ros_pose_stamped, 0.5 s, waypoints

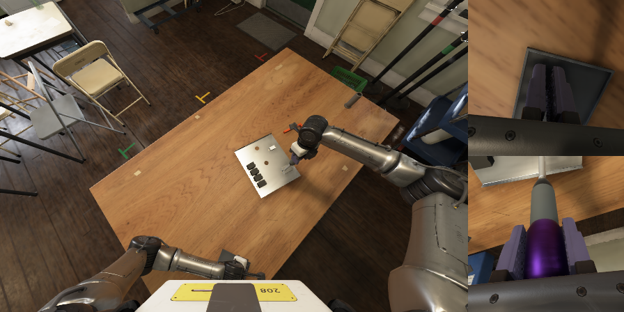R 451 -279 262, -20 -9 -97, 47 -88 -1, 36. L -2 -41 20, -9 -29 -95, -95 31 0, 6. Base. Head 0 69. Camera 216 0 883, 36 0 -93, 0 -100 0
right_pose: {position: {x: 0.4512, y: -0.2785, z: 0.2616}, orientation: {x: 0.963, y: 0.243, z: -0.110, w: 0.021}}
right_gripper: {position: 0.0360}
left_pose: {position: {x: -0.0022, y: -0.0411, z: 0.0202}, orientation: {x: 0.582, y: -0.798, z: 0.091, w: 0.126}}
left_gripper: {position: 0.0063}
base: {forward: 0.0000, left: 0.0000, turn_left: 0.000}
head: {pan: 0.002, tilt: 1.200}

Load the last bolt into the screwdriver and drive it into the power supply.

right_pose: {position: {x: 0.4517, y: -0.2785, z: 0.2627}, orientation: {x: 0.963, y: 0.244, z: -0.111, w: 0.027}}
right_gripper: {position: 0.0001}
left_pose: {position: {x: -0.0020, y: -0.0411, z: 0.0183}, orientation: {x: 0.583, y: -0.798, z: 0.091, w: 0.125}}
left_gripper: {position: 0.0004}
base: {forward: 0.0004, left: -0.0004, turn_left: 0.000}
head: {pan: 0.016, tilt: 1.200}
